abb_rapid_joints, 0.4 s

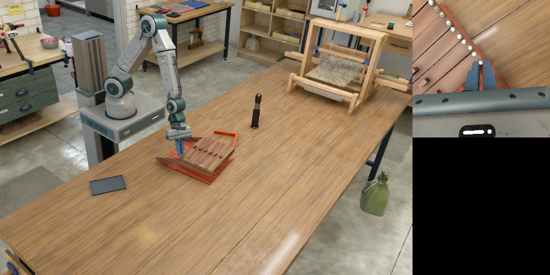R joints -21 28 -22 131 -3 6 32, 495 -29 860, 29 -17 -94, -46 -89 2, 6. Torso joints 506. Base. Camera 1400 -1061 1863, -50 67 -55, 79 62 4
MoveAbsJ [-20.6,28.1,-22.0,131.1,-3.3,6.4,32.3], vmax, fine, tool0;
g_MoveTo 6.0;
Set_torso [505.8];
Set_base [0.0,0.0,0.0];

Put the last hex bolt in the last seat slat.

MoveAbsJ [-20.2,28.4,-21.7,131.0,-3.2,6.1,32.2], vmax, fine, tool0;
g_MoveTo 0.0;
